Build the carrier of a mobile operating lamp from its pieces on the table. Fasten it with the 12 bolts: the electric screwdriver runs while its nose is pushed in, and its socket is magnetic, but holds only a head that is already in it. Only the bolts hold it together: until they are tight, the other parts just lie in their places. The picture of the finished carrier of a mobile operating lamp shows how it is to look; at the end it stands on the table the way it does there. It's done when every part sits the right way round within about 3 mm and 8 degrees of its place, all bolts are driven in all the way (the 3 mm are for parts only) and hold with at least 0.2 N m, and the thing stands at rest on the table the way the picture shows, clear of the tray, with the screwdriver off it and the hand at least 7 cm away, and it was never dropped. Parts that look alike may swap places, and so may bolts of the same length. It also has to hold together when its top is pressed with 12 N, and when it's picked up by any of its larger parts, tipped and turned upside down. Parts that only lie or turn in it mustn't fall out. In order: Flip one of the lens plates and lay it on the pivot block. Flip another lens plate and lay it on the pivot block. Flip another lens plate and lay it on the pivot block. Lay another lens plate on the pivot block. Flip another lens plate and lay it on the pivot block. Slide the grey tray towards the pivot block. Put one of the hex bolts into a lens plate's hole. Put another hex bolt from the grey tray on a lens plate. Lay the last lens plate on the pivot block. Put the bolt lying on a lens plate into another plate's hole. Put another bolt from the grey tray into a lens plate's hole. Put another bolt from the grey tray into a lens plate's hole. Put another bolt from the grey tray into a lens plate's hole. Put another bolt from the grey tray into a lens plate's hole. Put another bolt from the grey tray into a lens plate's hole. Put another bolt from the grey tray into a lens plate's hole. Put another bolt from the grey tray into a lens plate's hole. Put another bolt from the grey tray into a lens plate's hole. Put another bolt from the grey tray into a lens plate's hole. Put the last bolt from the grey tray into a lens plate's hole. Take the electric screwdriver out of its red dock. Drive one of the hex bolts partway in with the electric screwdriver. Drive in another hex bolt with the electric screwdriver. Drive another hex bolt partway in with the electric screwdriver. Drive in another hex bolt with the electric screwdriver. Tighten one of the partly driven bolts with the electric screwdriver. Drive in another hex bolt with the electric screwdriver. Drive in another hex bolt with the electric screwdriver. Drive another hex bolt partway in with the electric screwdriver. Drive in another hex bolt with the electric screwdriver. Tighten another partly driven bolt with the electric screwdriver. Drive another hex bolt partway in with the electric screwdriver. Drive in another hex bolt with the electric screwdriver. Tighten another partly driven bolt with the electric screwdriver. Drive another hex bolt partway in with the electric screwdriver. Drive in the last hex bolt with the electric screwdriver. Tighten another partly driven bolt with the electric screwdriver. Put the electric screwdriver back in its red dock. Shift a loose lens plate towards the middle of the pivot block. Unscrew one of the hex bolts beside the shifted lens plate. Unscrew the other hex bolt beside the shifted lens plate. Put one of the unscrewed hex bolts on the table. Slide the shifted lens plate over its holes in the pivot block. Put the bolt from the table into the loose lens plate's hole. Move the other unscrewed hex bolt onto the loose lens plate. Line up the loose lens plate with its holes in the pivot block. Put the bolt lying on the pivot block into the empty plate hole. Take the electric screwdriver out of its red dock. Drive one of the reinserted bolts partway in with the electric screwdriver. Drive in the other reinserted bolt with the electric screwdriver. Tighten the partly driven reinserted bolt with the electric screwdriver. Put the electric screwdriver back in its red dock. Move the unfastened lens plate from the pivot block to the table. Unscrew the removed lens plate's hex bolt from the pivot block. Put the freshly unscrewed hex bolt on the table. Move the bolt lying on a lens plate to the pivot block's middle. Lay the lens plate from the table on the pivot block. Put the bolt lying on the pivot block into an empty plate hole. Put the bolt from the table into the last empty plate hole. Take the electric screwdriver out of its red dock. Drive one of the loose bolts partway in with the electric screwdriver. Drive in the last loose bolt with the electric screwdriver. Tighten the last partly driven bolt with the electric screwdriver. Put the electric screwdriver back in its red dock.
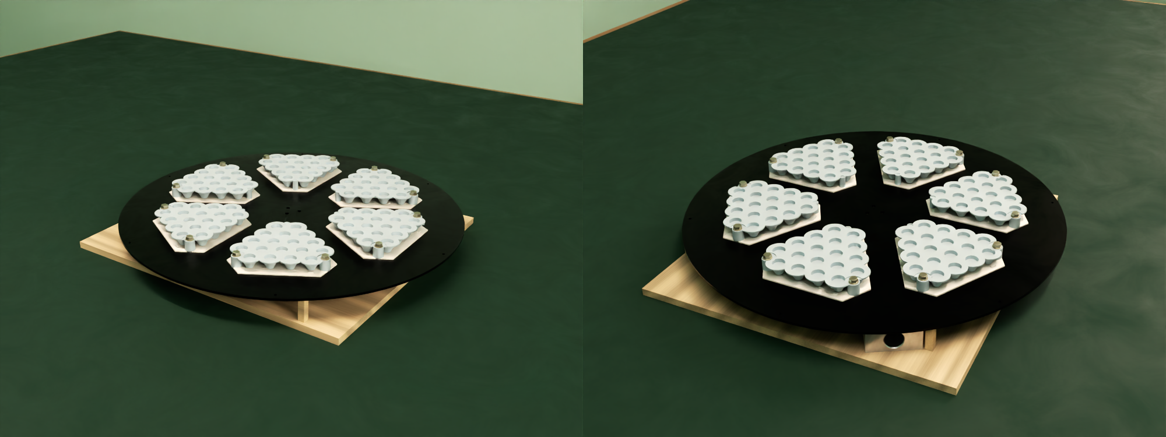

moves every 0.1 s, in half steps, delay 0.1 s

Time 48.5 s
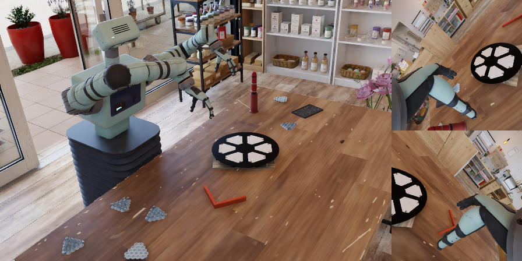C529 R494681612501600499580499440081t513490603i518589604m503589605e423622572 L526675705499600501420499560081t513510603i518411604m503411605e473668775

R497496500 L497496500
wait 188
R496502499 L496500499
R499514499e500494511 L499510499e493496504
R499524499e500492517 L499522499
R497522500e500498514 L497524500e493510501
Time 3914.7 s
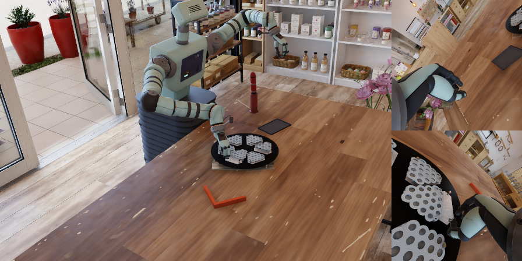C529 R517744626500600502524502403007t514525591i515554592m505536562e440677637 L605680766500600502433499574010t513473605i518449605m503450605e567647855

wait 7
Rt501504500i501495500
hold
Rt500504500i500494500
Ri500494500
Rt500502500i501494500
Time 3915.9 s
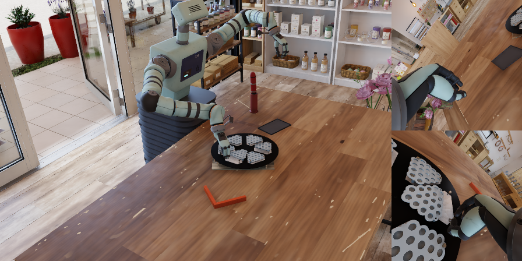C529 R517744626500600502524502403001t515529591i515549592m505536562e440677637 L605680766500600502433499574010t513473605i518449605m503450605e567647855

Rt500502500i501494499
Rt500503500i500498499
Rt500502500i500500499
Rt500501499i500497498
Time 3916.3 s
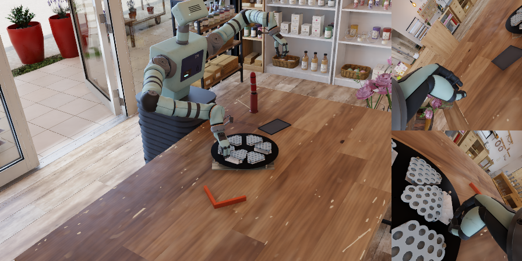C529 R517744625500600502524502403000t515531591i516545592m505536562e440677637 L605680766500600502433499574010t513473605i518449605m503450605e567647855

Rt500502498i501495498m500500498
Rm500500497
Rt501503498
Rm500500497
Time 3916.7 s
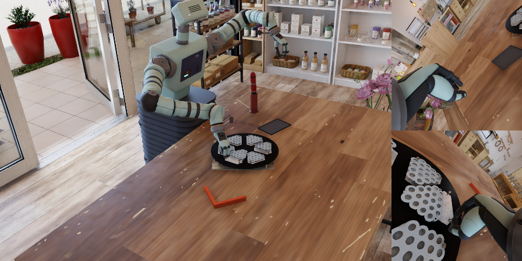C529 R517744625500600502524502403000t514531590i516544592m505536560e440677637 L605680766500600502433499574010t513473605i518449605m503450605e567647855

hold
Rm500500497
hold
Rm500500498
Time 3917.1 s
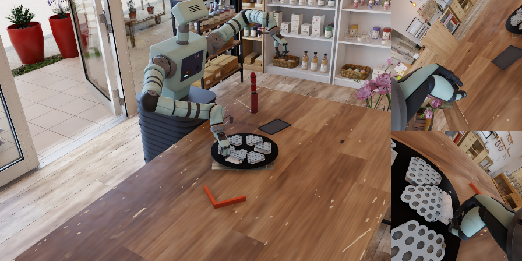C529 R517744625500600502524502403000t515531590i516544592m505536557e440677637 L605680766500600502433499574010t513473605i518449605m503450605e567647855

R499500504m500501498
R499500504500494500500
R499500504500484500500
R499500504500470500500t500503499
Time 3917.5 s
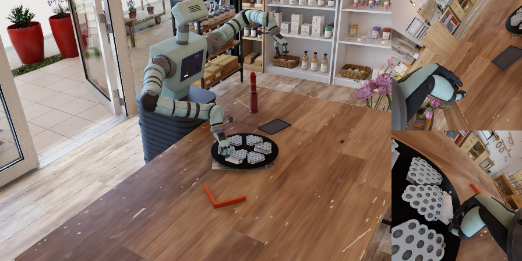C529 R517744626500600502529502404000t515531590i516545592m505537555e438677637 L605680766500600502433499574010t513473605i518449605m503450605e567647855

R499500504500458500500e477488500
R499500504500450500500
R500500503500448500500i501495498
R500500503500448500500
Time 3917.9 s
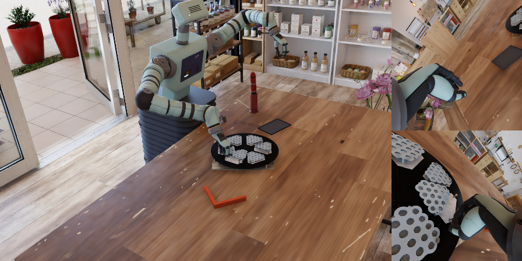C529 R517744626499600501561502420000t514531591i516545592m505537555e433674637 L605680766500600502433499574010t513473605i518449605m503450605e567648855

R499498501500448500500
R497498500501448499500
R497498500501446499500
R497498500500448500500
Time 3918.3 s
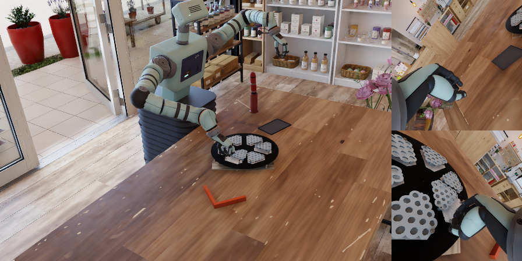C529 R517744626498600501587502451000t514531591i516545592m505537555e429671638 L605680766500600502433499574010t513473605i518449605m503450605e567648855

R497498500500448500500
R499498501500448500500
R497498500499448499500
R497498500500448497500t501503498
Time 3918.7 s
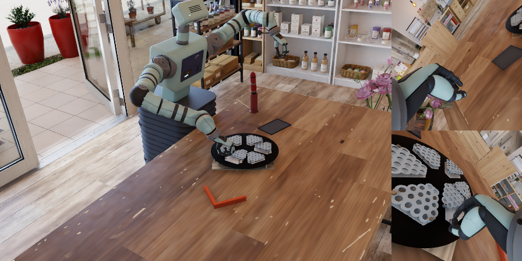C529 R516744626498600500599502488000t514531591i516544592m505537555e429670638 L606680766500600502433499574010t513473605i518449605m503450605e567648855

R497498500501448499500
R499500501500448500500
R500500500500448500500
R500500500500448500500
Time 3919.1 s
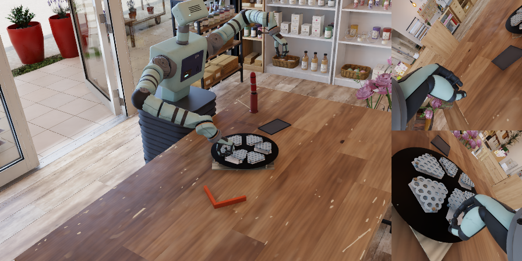C529 R516744626498600499596502527000t515530591i516544592m505537555e432675637 L605680766500600502433499574010t513473605i518449605m503450605e567648855

R499500501500448500500
R499500501500454500500i500497498e533516499
R497500500500466500500
R497498500500478500500i500497499 L499498501
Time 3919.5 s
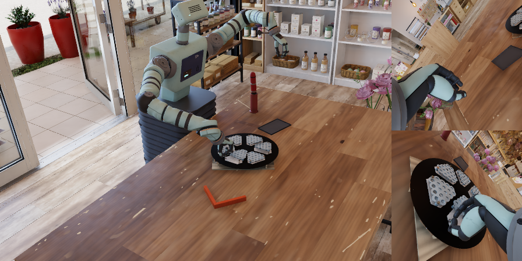C529 R516744625499600499582501558000t515530591i516544591m505537555e437679637 L605680766500600502433499574010t513473605i518449605m503450605e567648855

hold
hold
hold
hold
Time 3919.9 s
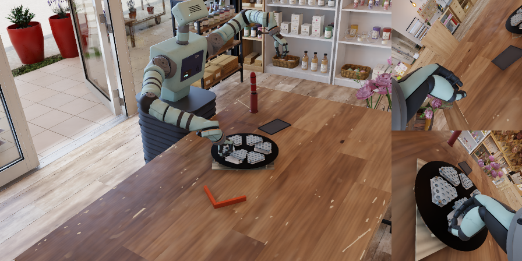C529 R516744625499600499579501561000t515530590i516544592m505537555e438679637 L605680766500600502433499574010t513473605i518449605m503450605e567648855

hold
hold
hold
hold
R500500500
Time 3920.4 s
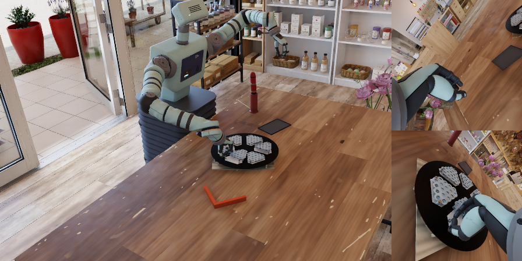C529 R516744625499600499579502561000t515530590i516544592m505537555e438679637 L606680766500600502433499574010t513473605i518449605m503450605e567648855

R501500501
hold
hold
hold
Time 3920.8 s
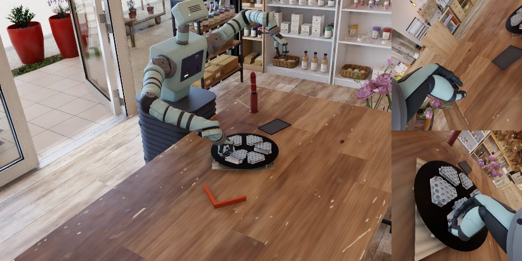C529 R516744625499600499579502561000t515530590i516544592m505537555e438679637 L605680766500600502433499574010t513473605i518449605m503450605e567648855

hold
hold
hold
hold
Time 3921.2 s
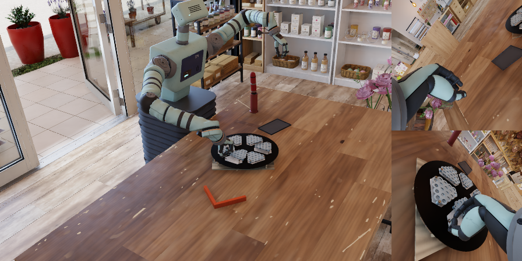C529 R516744625499600499579502561000t515530590i516544592m505537555e438679637 L605680766500600502433499574010t513473605i518449605m503450605e567648855

hold
hold
hold
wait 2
Rt500503499i500498499
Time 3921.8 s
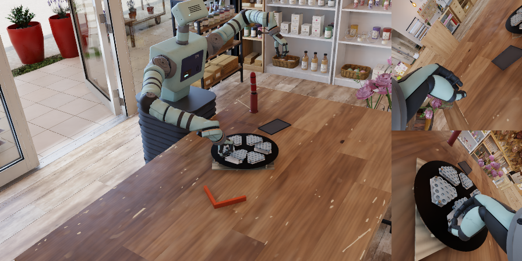C529 R516744625499600499579502561000t515530590i516544592m505537555e438679637 L605680766500600502433499574010t513473605i518449605m503450605e567648855

R497498500t500501500i500499500
R494498500t500499500i500501500
R496500499t500498500i500502500
Rt500497500i500502500
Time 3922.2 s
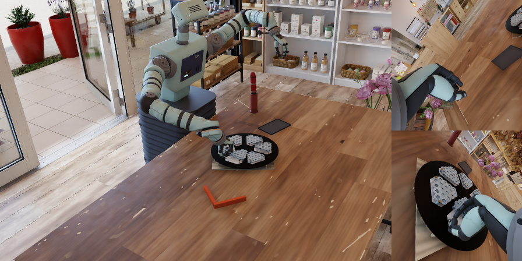C529 R516744625499600499579502561000t515530590i516544592m505537555e438679637 L606680766500600502433499574010t513473605i518449605m503450605e567648855

R497498500t500497500i500503500
Rt500494500i499509500m500500502
Rt500496500i498511500m500499504
Rt500499500i499507500m500499506
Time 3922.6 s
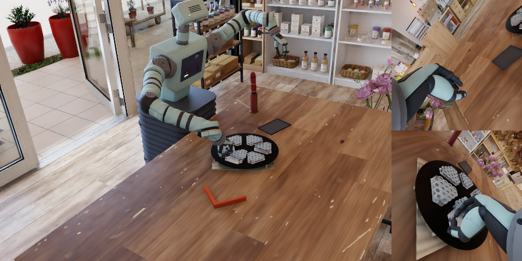C529 R516744625499600499579502561006t515525590i515550591m505537555e438679637 L605680766500600502433499574010t513473605i518449605m503450605e567648855

Ri500502500m500500505
Rt500501500i500499500m500500504
hold
hold
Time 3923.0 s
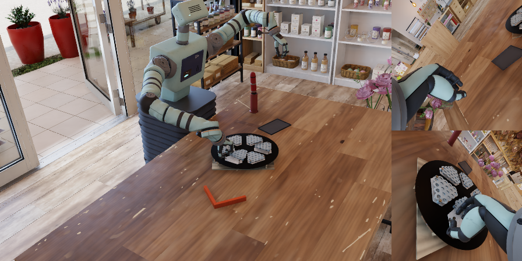C529 R516744625499600499579501561008t515525590i515554591m505536562e438679637 L605680766500600502433499574010t513473605i518449605m503450605e567647855

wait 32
R499498501500502500500
R499498501500516500500
R497496503500534500500
R496496501500554500500
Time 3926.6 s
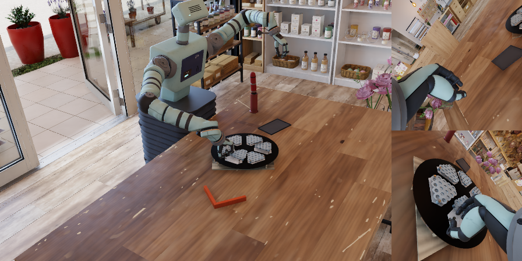C529 R516744625498600499587502550008t515525590i515554591m505536562e435678637 L606680766500600502433499574010t513473605i518449605m503450605e567648855

R497496500500570500500
R499496499500576500500
R499496499500576500500
R499496501500576500500
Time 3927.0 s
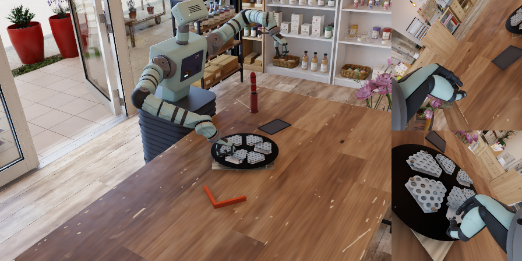C529 R516744625498600501600502496008t515525590i515554591m505536562e430670638 L605680766500600502433499574010t513473605i518449605m503450605e567648855

R497498503499576499500
R497498503499576499500
R497496500499578499500
R499496499497580500500
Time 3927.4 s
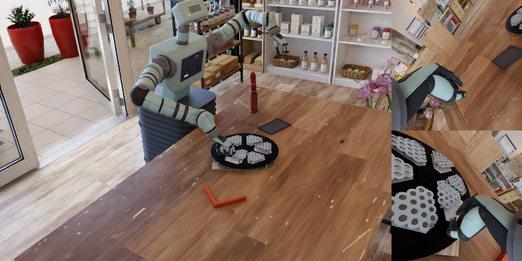C529 R517744626499600502581502442008t515525590i515554591m505536562e430670638 L605680766500600502433499574010t513473605i518449605m503450605e567648855

R500496500499578501500e535516496
R499496501499578501500
R497496500499576501500
R497498500499562501500
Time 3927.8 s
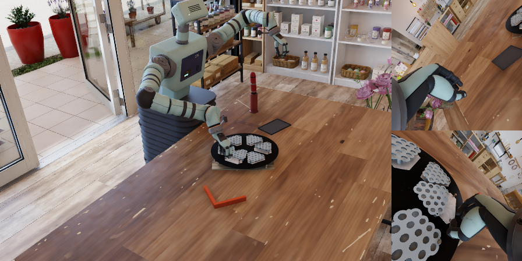C529 R517744626500600502535502406008t515525590i515554591m505536562e438674637 L606680766500600502433499574010t513473605i518449605m503450605e567647855

R499496501499544501500
R497496503499522501500
hold
hold
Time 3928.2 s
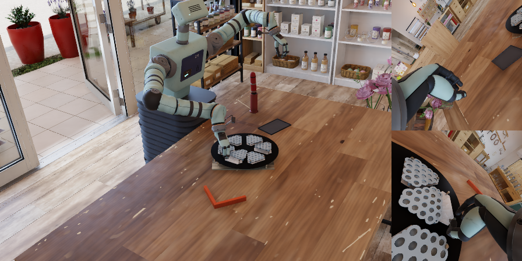C529 R518744626501600502515502401008t515525590i515554591m505536562e442675637 L606680766500600502433499574010t513473605i518449605m503450605e567647855

hold
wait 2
R499498501500502500500
hold
R497498500500500500500
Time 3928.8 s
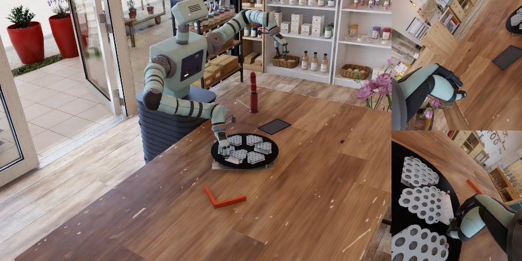C529 R518744626500600502515502401008t515525590i515554591m505536562e443675637 L606680766500600502433499574010t513473605i518449605m503450605e567647855

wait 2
R499496501
Rt500502500i500497500
Rt500504500i501495500
hold
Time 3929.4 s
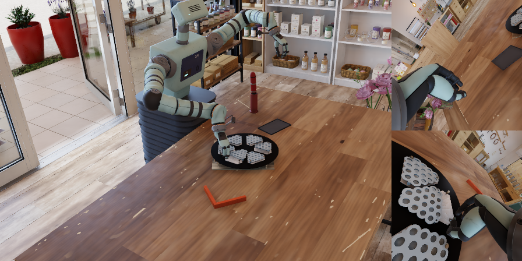C529 R518744626500600502515502401005t515526591i515552592m505536562e442675637 L606680766500600502433499574010t513473605i518449605m503450605e567647855

Ri501495500
Rt500502500i500495500
Rt500502500i500495500
Rt500503500i500495500
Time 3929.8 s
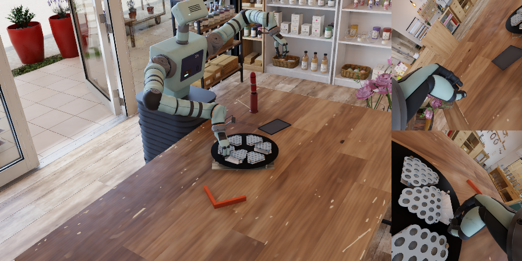C529 R518744626500600502515502401000t515529591i515547592m505536562e442675637 L606680766500600502433499574010t513473605i518449605m503450605e567647855

Rt500504500i500499500
Rt500504500i500501500
Rt500499500i500499500
R499498501t500501498i501496498
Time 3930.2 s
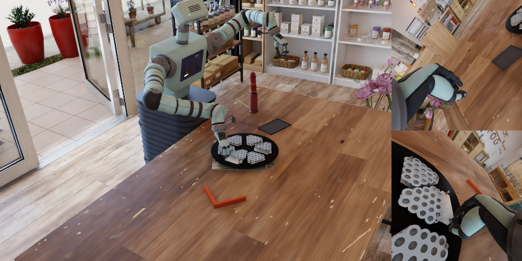C529 R518744626500600502515502401000t515532591i516546592m505536562e442675637 L606680766500600502433499574010t513473605i518449605m503450605e567647855

Rt500502498i501494497m500500497
hold
hold
Rt501504498m500500497
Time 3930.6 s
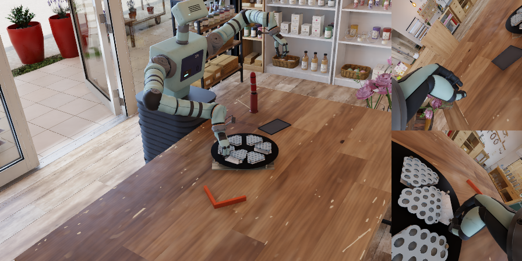C529 R518744626500600502515502401000t515531590i516545592m505537559e442675637 L606680766500600502433499574010t513473605i518449605m503450605e567647855

hold
Rm500500497
Rm500500497
hold
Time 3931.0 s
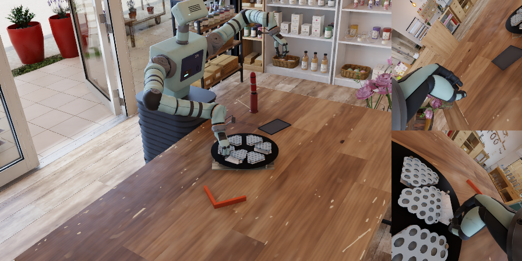C529 R518744626500600502515502401000t515531590i516545592m505537556e442675637 L605680766500600502433499574010t513473605i518449605m503450605e567647855

R500498503
R500500503i501495498m500501499
Rm500501499
R500500503500498500500
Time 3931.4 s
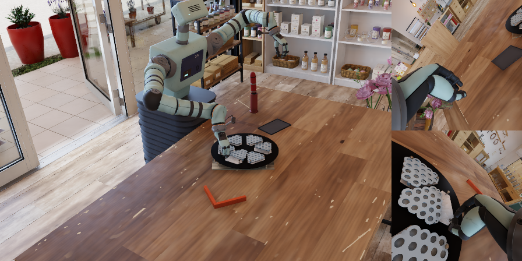C529 R518744626500600502515502401000t515531590i516545592m505537554e443675637 L605680766500600502433499574010t513473605i518449605m503450605e567647855

R500500503500488500500
R497500503500476500500
R497500503500462500500
R499500501500452500500
